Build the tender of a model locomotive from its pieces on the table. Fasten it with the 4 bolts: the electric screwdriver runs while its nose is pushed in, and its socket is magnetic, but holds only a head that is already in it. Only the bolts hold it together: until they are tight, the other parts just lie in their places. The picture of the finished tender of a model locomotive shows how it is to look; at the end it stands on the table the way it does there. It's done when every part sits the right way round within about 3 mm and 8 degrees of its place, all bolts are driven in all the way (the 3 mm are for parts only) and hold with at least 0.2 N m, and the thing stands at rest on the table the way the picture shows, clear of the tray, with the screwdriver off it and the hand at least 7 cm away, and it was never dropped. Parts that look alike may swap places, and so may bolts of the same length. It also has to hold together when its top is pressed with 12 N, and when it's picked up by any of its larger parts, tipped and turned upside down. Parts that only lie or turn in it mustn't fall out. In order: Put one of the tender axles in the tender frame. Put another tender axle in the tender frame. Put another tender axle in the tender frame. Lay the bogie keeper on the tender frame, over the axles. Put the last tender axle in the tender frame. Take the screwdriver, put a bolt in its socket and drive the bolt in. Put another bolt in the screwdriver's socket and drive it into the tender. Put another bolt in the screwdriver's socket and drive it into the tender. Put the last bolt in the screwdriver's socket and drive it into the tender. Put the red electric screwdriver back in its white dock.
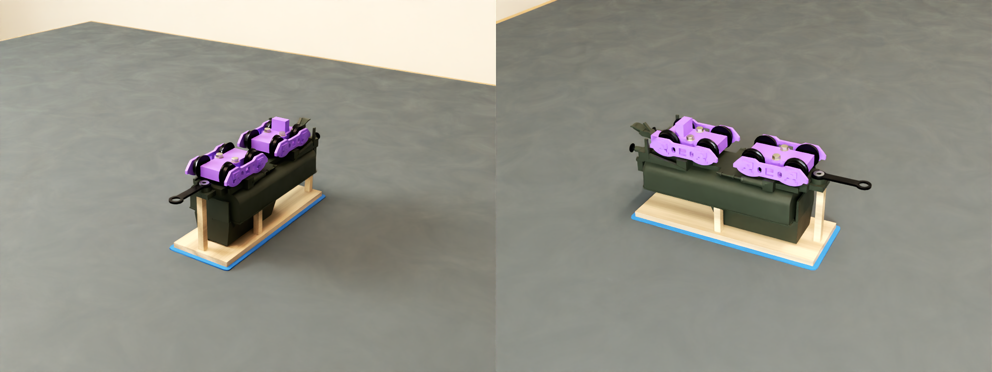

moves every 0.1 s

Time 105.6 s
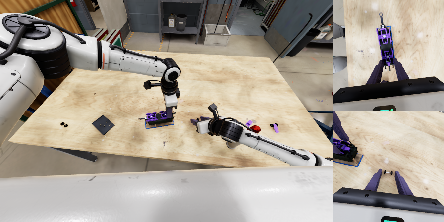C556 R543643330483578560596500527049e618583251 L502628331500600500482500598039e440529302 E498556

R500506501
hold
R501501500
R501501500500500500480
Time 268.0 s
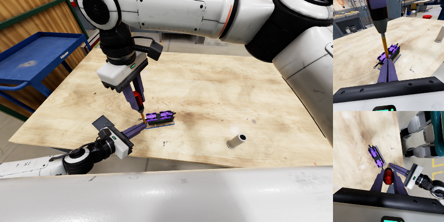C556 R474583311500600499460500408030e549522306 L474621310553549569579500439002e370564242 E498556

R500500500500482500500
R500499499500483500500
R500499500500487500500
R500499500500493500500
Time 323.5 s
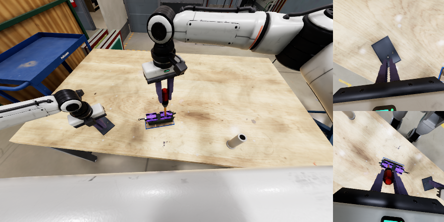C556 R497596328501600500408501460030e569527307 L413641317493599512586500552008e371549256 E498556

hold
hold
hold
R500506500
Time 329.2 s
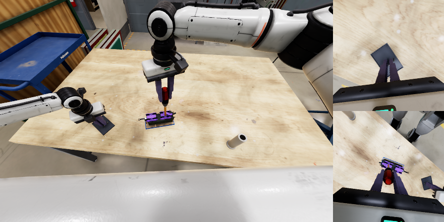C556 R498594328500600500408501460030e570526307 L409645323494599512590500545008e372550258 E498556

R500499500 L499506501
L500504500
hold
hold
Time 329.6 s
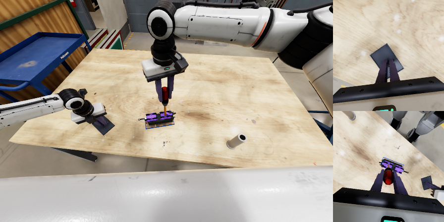C556 R497593328500600500408500460030e570526307 L409647323494599512590500545008e373550259 E498556

L500501500500501500492
hold
L500501500500500500500
hold
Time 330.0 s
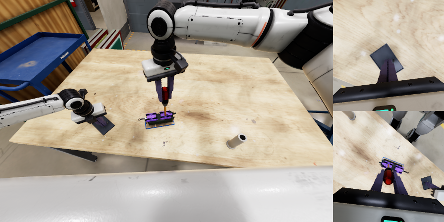C556 R497593328500600500408500460030e570526307 L409647323494599512590500544001e373550259 E498556

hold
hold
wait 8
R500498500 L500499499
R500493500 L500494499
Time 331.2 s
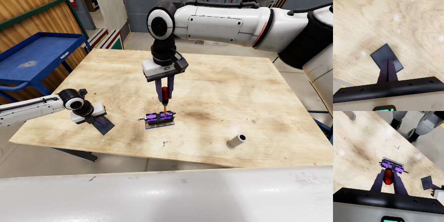C556 R498593328500600500408501460030e570526307 L409647323494599512590500544002e373550259 E498556

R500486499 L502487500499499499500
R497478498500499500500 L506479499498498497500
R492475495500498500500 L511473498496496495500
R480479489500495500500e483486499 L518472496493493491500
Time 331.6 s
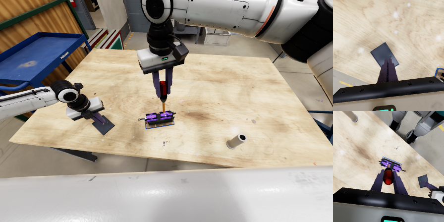C556 R495584326500600500409500458030e568522307 L412637322499600508587497548002e372548258 E498556

R470485482500492500500 L522474495491492489500
R463490478500491500500 L524475495491491488500
R461494476500491501500 L524474496491491487500
R466497479500491501500 L524473495491491487500
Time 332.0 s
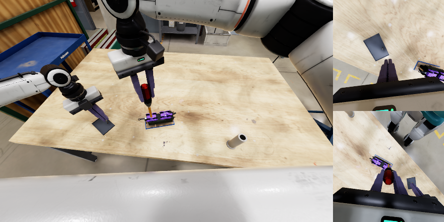C556 R479580316500600500416500446030e555519306 L423626320518598496579488561002e372546260 E498556

R474498485500493501500 L525473495491491487500
R485500492500496500500 L525473495491491488500e502494505
R494501497 L525473495491491488500
L525474496491491487500
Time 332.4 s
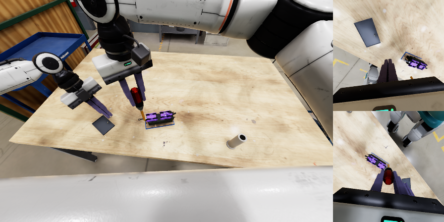C556 R474581313500600500419500442030e548519305 L434614318537592487567484573002e373544261 E498556

L525476496491491487500
R499499500 L524484496490491488500
L525494496491491487500
L526505495491491487500
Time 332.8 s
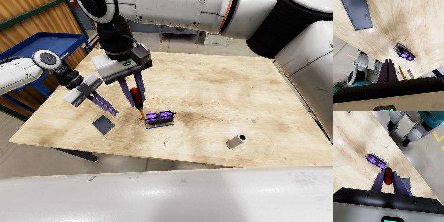C556 R473581313500600500419500442030e548519305 L445609317556581482553483583002e373545262 E498556

L526512495491490487500
L526515495491490488500
L525515495491491488500
L525515495492491488500e503514499
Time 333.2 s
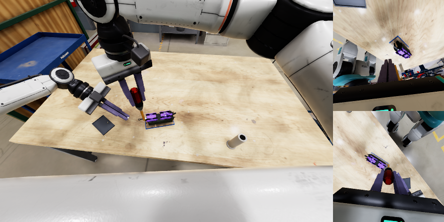C556 R473581313500600500419500442030e548519305 L456615315572566480537487592002e375552262 E498556

L525516495492491488500
L525515495491491487500
L524515495491490487500
L523515495492490488500
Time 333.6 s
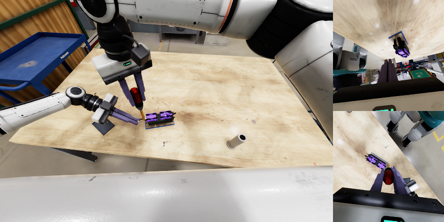C556 R473581313500600500419500442030e548519305 L467622312586549484522494597002e377560261 E498556

L521512495492491489500
L517505497494494491500
L511500498496496494500
L505496499
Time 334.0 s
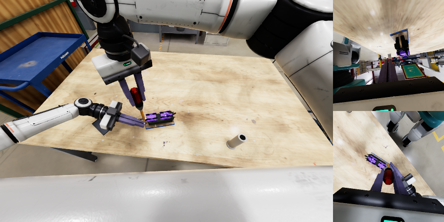C556 R473581313500600500419500442030e548519305 L473624311592537488513500599002e379567259 E498556

L502495499
L500497500500500500500
L500499500
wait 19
R500499499
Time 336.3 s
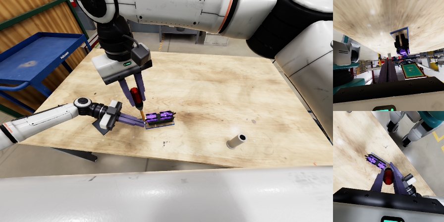C556 R473581313500600500419500442030e548519305 L473622311592537488513500599002e378567259 E498556

R500500498
R500501497
R501503495
R501503495
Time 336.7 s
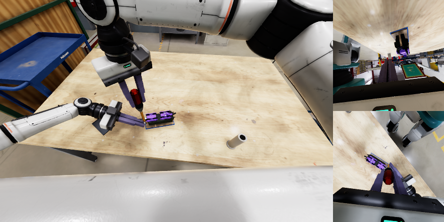C556 R474582312500600500419500442030e548520305 L473622311592537488513500599002e379567259 E498556

R500503497
R500504498
R500504499500502500500
R500502501500505500500
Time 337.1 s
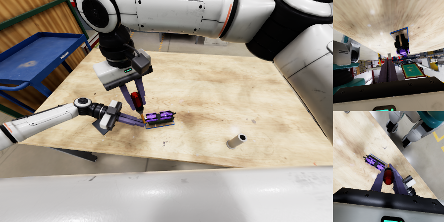C556 R474584311500600500418500443030e549521305 L473622311592537488513500599002e379567259 E498556

R500500501500509500500e501497500 L500499500
R500500500500511500500
R500500500500510500500
R500501500500510500500
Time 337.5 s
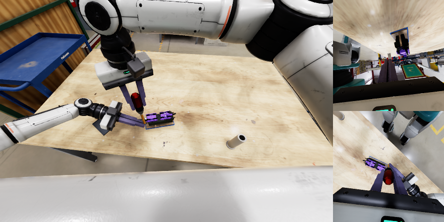C556 R474585311500600500411500455030e549521306 L473623311592537488513500599002e379567259 E498556

R500500500500510500500
R501499499500509500500
R501499500500507500500
R501499500500502500500
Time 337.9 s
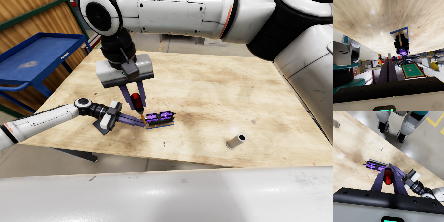C556 R474585311500600500406500467030e549521306 L473623311592537488513500599002e379567259 E498556

R500499500500494500500
R500500500500487499500
R500500500500484499500
R500499500500483500500e500499499
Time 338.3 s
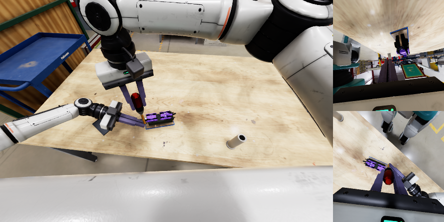C556 R474585311500600500412500453030e549522306 L474623311592537488513500599002e379567259 E498556

R500499500500482500500 Le498498501
R500499500500482500500
R500499500501482500500
R500500499500482500500
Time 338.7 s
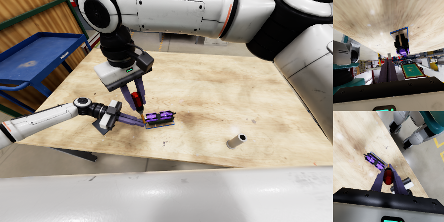C556 R474584311500600500428500431030e549521306 L473622311592537488513500599002e378566259 E498556

R500499500500483500500
R499499500500483500500
R499499500500482500500
R499500500500482500500
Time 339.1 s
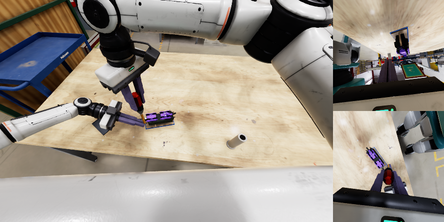C556 R474584311500600500449500414030e548522306 L473622311592537488513500599001e378566259 E498556

R500500500500482501500
R500499500500482501500e502499500
R500499500500483500500
R499499500500484500500
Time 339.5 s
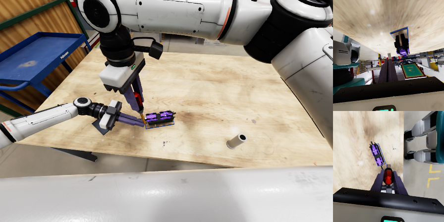C556 R474584311500600499474500404030e548522306 L473622311592537488513500599002e378565259 E498556

R500499500500487501500
R500499500500493501500
R500499500500501500500
R499500500500506500500
